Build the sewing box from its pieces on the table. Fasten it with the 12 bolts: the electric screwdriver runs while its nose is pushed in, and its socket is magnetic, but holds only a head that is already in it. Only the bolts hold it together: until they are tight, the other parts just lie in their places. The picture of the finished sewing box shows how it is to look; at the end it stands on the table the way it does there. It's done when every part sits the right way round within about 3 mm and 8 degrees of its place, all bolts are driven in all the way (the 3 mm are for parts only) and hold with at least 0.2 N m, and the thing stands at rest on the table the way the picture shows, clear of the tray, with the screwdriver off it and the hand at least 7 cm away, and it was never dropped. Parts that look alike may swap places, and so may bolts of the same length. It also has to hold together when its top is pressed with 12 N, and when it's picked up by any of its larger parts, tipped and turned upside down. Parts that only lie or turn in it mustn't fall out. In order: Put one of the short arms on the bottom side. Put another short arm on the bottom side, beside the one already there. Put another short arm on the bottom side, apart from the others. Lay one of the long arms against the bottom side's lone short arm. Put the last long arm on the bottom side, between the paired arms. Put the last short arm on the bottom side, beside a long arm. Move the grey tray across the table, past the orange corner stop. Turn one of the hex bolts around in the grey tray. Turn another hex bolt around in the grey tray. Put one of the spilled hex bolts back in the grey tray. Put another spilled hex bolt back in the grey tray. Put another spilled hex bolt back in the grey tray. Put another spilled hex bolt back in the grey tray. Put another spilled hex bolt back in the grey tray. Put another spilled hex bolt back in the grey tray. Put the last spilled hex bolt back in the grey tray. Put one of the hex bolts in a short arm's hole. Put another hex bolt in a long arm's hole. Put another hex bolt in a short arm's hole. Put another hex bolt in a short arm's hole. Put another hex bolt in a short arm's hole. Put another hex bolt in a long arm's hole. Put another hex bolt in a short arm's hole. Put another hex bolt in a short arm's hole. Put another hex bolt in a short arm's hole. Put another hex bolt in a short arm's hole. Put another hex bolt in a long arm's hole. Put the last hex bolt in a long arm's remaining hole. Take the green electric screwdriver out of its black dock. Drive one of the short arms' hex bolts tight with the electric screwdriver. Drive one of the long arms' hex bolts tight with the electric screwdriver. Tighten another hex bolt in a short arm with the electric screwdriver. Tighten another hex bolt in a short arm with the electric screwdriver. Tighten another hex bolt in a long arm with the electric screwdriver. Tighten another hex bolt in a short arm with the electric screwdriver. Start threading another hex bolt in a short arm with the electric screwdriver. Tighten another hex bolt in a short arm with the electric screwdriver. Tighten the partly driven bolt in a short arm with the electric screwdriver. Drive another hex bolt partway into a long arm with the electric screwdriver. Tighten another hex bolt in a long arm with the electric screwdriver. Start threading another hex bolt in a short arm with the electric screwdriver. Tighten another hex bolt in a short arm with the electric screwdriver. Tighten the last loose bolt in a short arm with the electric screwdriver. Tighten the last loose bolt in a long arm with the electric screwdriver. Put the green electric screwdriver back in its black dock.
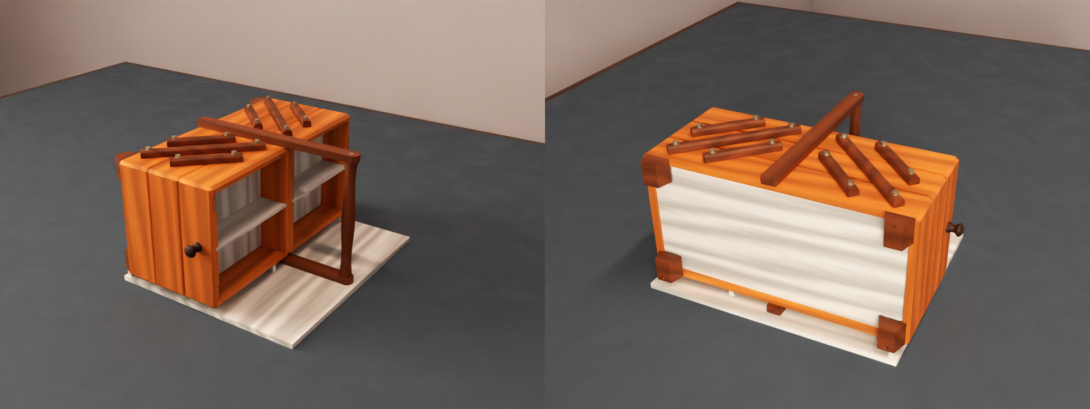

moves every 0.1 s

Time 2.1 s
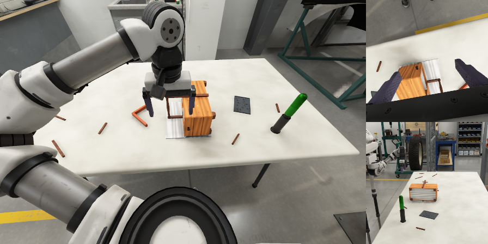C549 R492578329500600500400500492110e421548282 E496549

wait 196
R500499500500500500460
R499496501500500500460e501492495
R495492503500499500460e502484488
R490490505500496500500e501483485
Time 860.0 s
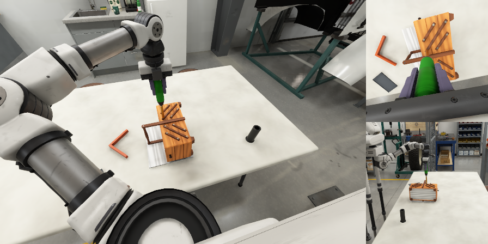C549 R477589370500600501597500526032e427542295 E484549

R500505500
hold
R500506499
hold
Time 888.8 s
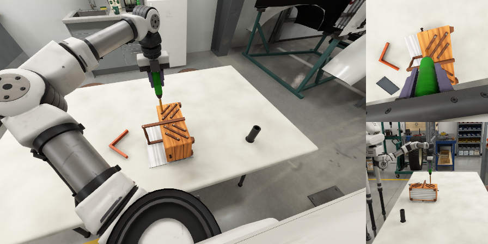C549 R474587380501600500597499526032e431542301 E484549

R500503500
R499504501
hold
hold
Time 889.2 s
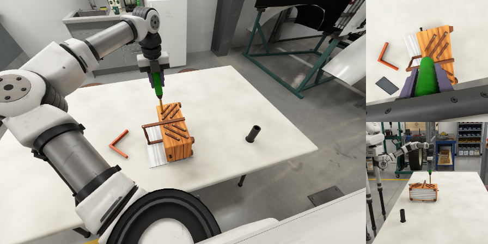C549 R475588380502600500597498526032e431542302 E484549

R499502501
hold
hold
hold
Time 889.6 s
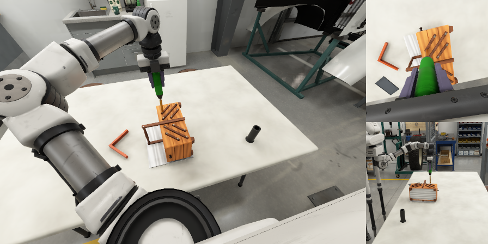C549 R475588380502600500597498526032e431542302 E484549

hold
hold
hold
R498501501
R498499501
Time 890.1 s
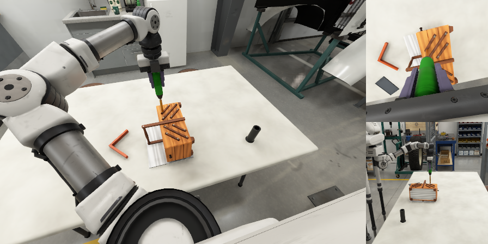C549 R475588380502600500597498526032e431542302 E484549

R498496501
R498493500
R500491499
hold
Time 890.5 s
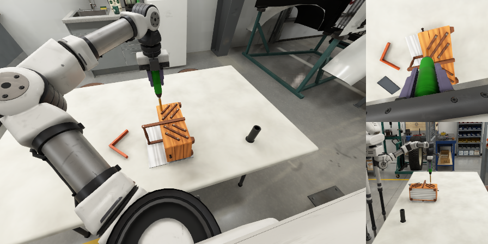C549 R474586380500600500597500526032e432541301 E484549

R500497500
hold
hold
hold
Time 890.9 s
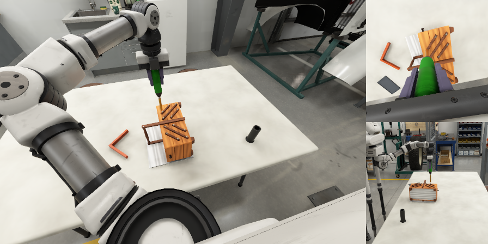C549 R474585380500600500597500526032e432540301 E484549

R501498499
R501497499
R501496497
R502496494
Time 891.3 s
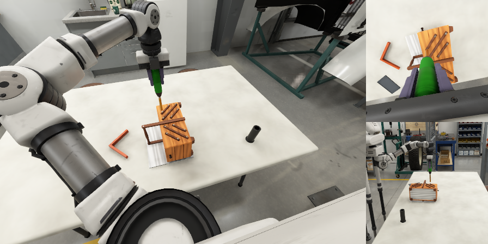C549 R475585379500600500597500526032e432540301 E484549

R503498493
hold
R501500498
hold
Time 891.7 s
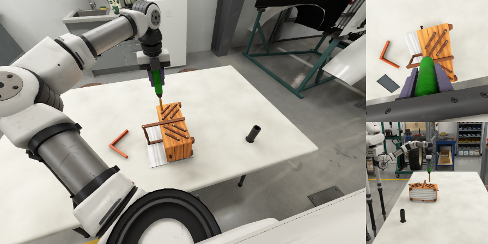C549 R475585378500600500597500526032e431540300 E484549

hold
R500499500
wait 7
R500499500
R500501502
R499502504
R499502505
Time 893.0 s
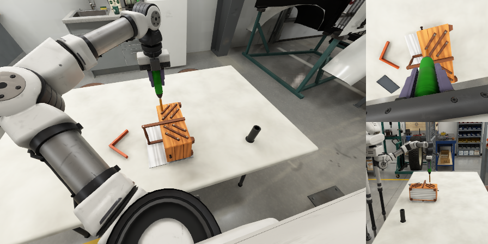C549 R475585379500600500597500526032e431540300 E484549

R499501504
R499502502
R499503501
R500503500
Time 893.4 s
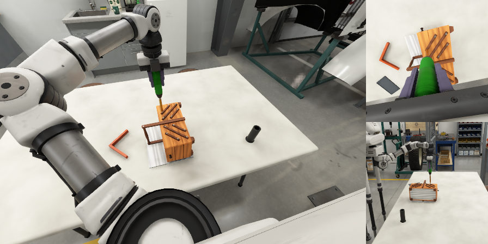C549 R475587380500600500597500526032e432541301 E484549

R500502500
R500501500
R499501501
R499501501
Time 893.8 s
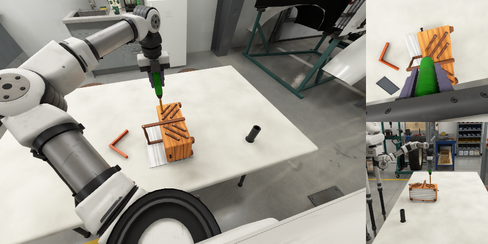C549 R475588380501600500597499526032e431541301 E484549

R499502501
R499504500
R499505500
hold
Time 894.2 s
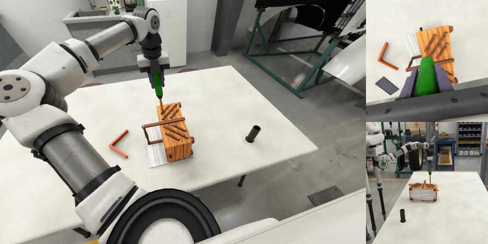C549 R475588380502600500597498526032e431542301 E484549

R498503501
hold
hold
hold
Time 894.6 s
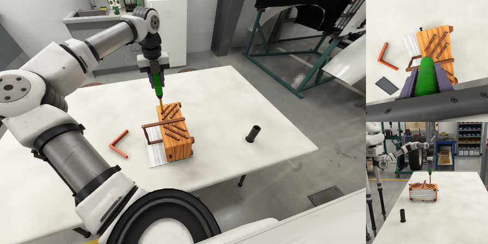C549 R475588380502600500597498526032e431542302 E484549

hold
hold
hold
hold
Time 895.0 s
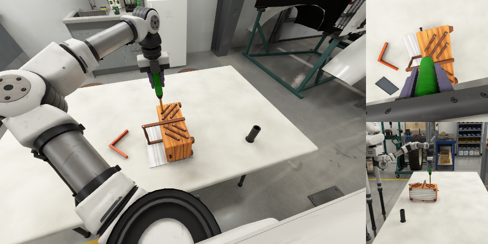C549 R475588380502600500597498526032e431542302 E484549

R498502501
R499500500
R499497500
R499493500
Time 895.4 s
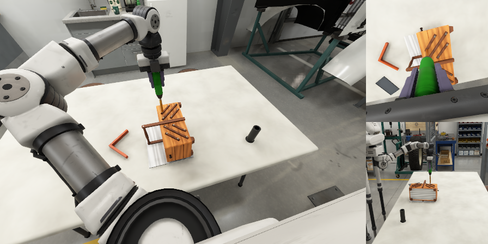C549 R475587380501600500597499526032e431542301 E484549

R499491500
hold
R501497500
hold
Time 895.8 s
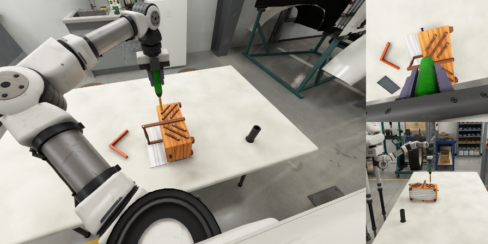C549 R475585380500600500597500526032e432540301 E484549

hold
hold
R500498500
R500497499
R501496498
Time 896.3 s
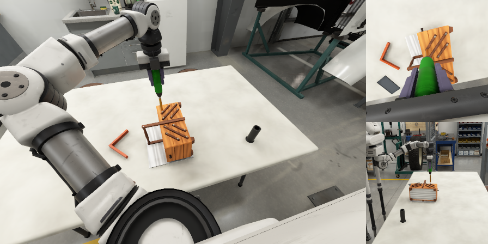C549 R475585380500600500597500526032e432540301 E484549

R502496495
R502497493
R502500495
R501501497
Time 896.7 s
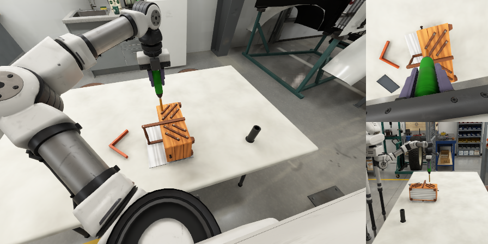C549 R475585378500600500597500526032e431540300 E484549

R501501499
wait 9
R500499500
R499500502
R498501504
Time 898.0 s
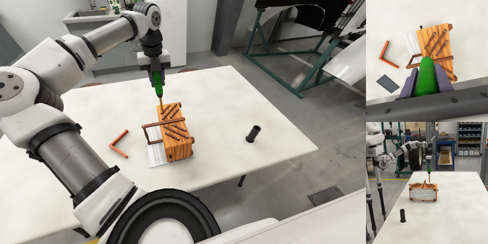C549 R475585378500600500597500526032e431540300 E484549

R498502505
R498502505
R499502503
R500502501
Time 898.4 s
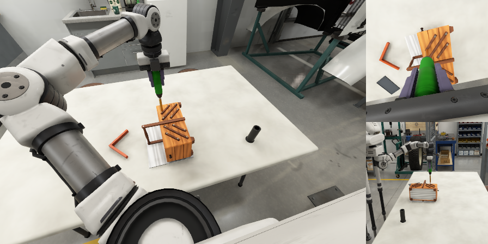C549 R475587380500600500597500526032e432541301 E484549

R500502499
R500502499
R499501500
R498501501
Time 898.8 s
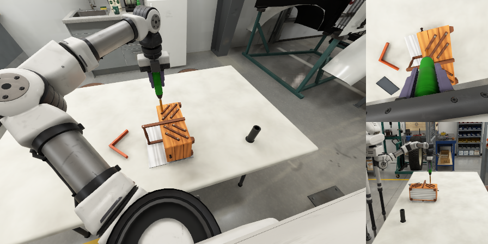C549 R475587380501600500597499526032e431541301 E484549

R498501501
R499503501
hold
R499504501
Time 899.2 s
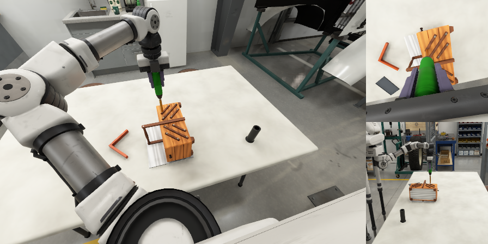C549 R474588380501600500597499526032e431542302 E484549

hold
hold
hold
hold
hold
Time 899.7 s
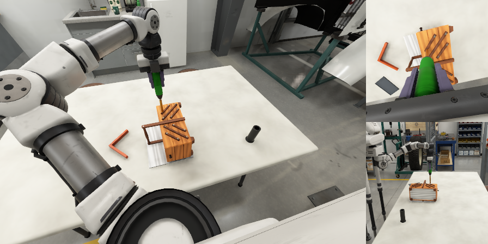C549 R475588380502600500597498526032e431542302 E484549

hold
hold
hold
hold
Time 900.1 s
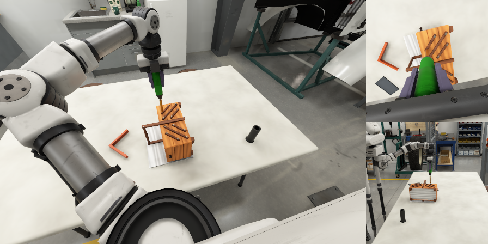C549 R475588380502600500597498526032e431542302 E484549

hold
R498500501
R498497500
R498493500
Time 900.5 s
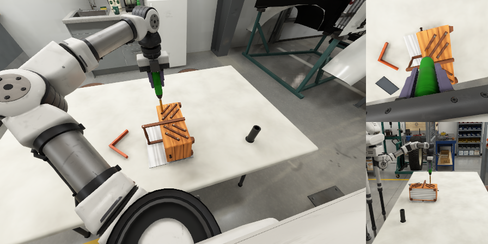C549 R474588380502600500597498526032e431542301 E484549

R499491500
hold
hold
hold
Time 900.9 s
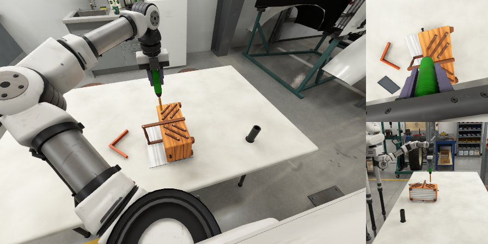C549 R474585380500600500597500526032e432540301 E484549

hold
hold
R501498499
R501497499
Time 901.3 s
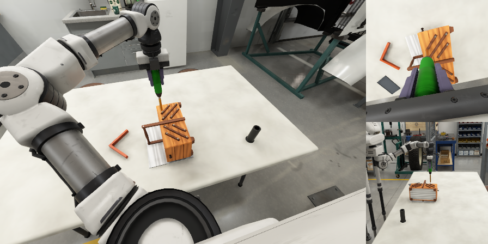C549 R474585380500600500597500526032e432540301 E484549

R501496498
R501496495
R502497493
R502499495
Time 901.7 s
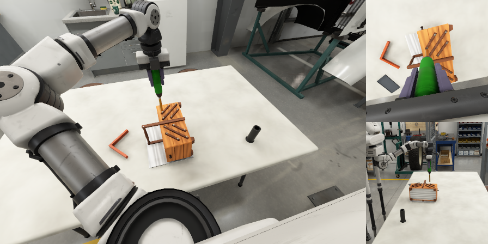C549 R475584378500600500597500526032e431540300 E484549

R501501497
hold
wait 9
R500499500
R500500501
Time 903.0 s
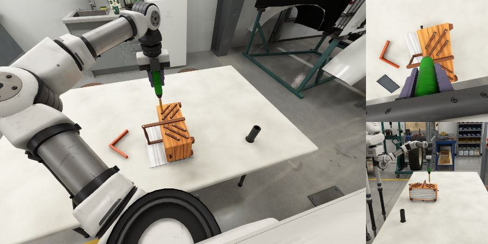C549 R475585377500600500597500526032e431540299 E484549

R500501503
R500501504
R500501505
R500502503
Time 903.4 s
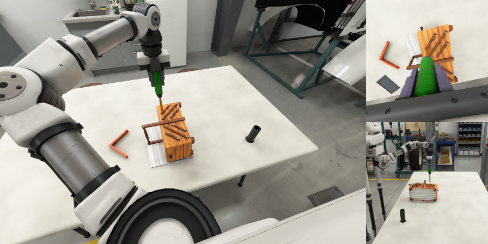C549 R475586379500600500597500526032e432540301 E484549

R500503502
R500503500
R500503500
hold
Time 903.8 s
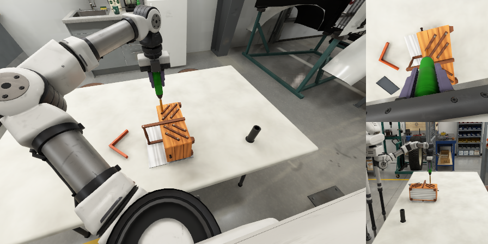C549 R475587380500600500597500526032e431541301 E484549

R499500501
R498500501
R498500501
R498501501
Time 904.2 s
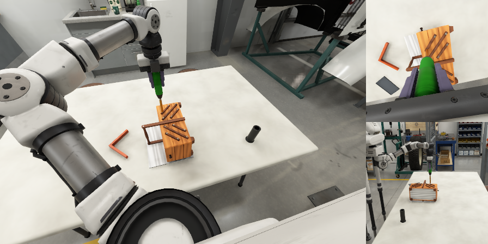C549 R475588380501600500597499526032e431541301 E484549

R499502501
R499503501
R499504501
R499504501
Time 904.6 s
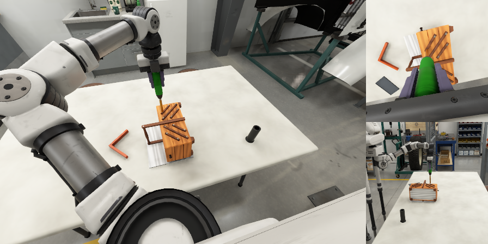C549 R475588380502600500597499526032e431542302 E484549

hold
hold
hold
hold
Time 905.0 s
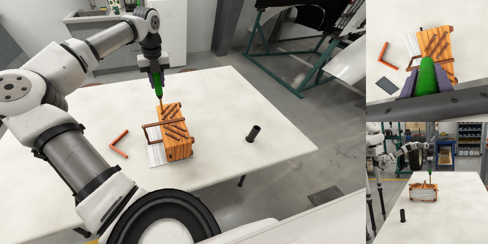C549 R475588380502600500597499526032e431542302 E484549

hold
hold
hold
hold
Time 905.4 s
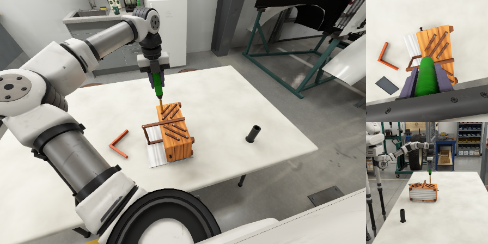C549 R475588380502600500597499526032e431542302 E484549

hold
R499500500
R499498500
R499495501
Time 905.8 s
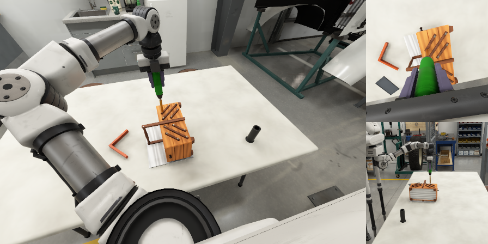C549 R475588380501600500597499526032e431541301 E484549

R499492501
R500492500
hold
R500498500
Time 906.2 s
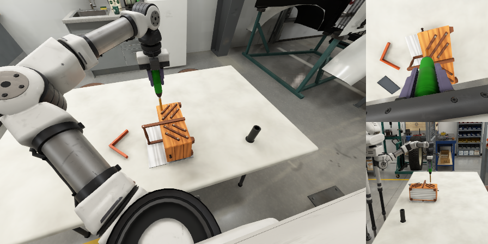C549 R474586380500600500597500526032e432540301 E484549

hold
hold
hold
hold
hold
